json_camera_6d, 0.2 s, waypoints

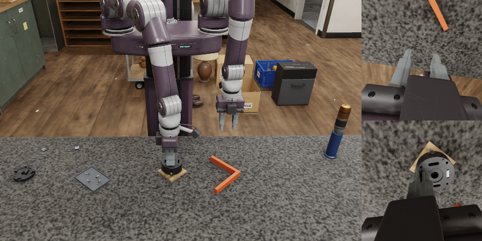R -36 141 1056, 0 85 53, 1 -53 85, 4. L 176 22 1132, 0 85 53, -100 1 -1, 36. Base. Camera 748, 0 -85 -53
{"right": {"position": [-0.036, 0.141, 1.056], "rotation": [-1.000, -0.009, 0.006, 0.010, -0.535, 0.845], "gripper": 0.004}, "left": {"position": [0.176, 0.022, 1.132], "rotation": [0.012, 0.528, -0.849, -1.000, 0.007, -0.010], "gripper": 0.036}, "base": [0.000, 0.000, 0.000]}

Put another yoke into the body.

{"right": {"position": [-0.037, 0.142, 1.057], "rotation": [-1.000, -0.009, 0.005, 0.009, -0.510, 0.860], "gripper": 0.000}, "left": {"position": [0.176, 0.022, 1.132], "rotation": [0.012, 0.528, -0.849, -1.000, 0.007, -0.010], "gripper": 0.036}, "base": [0.000, 0.000, 0.000]}
